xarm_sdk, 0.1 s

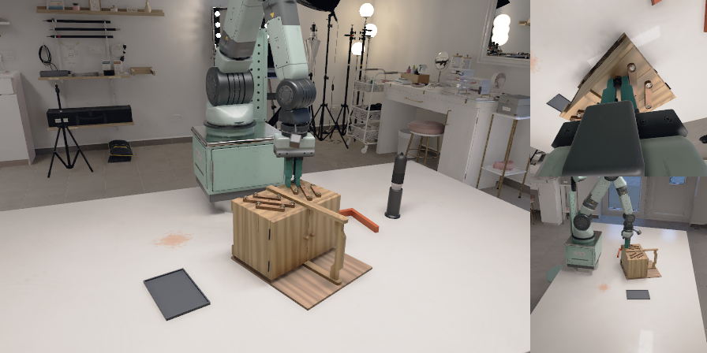R 301 45 177, 0 0 -100, 23 97 0, 12. Camera 1160 -374 549, -87 35 -35, 37 93 2
arm.set_servo_cartesian([301.3, 45.2, 176.6, 179.9, 0.0, 166.5])
arm.set_gripper_position(109)

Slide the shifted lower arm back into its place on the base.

arm.set_servo_cartesian([301.3, 44.6, 175.9, 180.1, 0.1, 166.5])
arm.set_gripper_position(54)
